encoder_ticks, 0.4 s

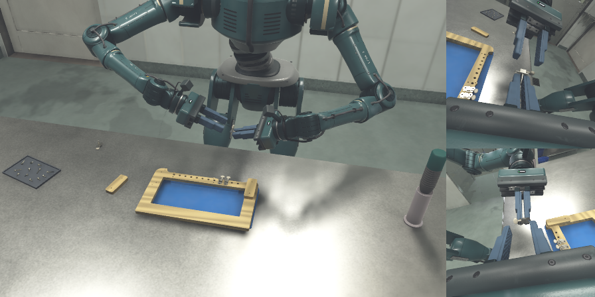R joints 59 54 -84 112 -50 31 -74, 384 -34 156, 0 93 -38, 100 0 0, 33. L joints 30 37 -46 102 107 -60 -57, 391 17 134, -13 -92 -36, -98 7 18, 4. Torso joints 386. Base. Camera 1362 201 832, -77 -18 -61, -23 97 0
2718,2667,1090,3327,1484,2401,1209,33,2394,2471,1524,3210,3270,1363,1397,4,386,0,0,2048

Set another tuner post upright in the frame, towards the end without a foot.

2733,2635,1062,3317,1473,2377,1278,33,2394,2471,1524,3210,3271,1363,1398,4,386,0,0,2048
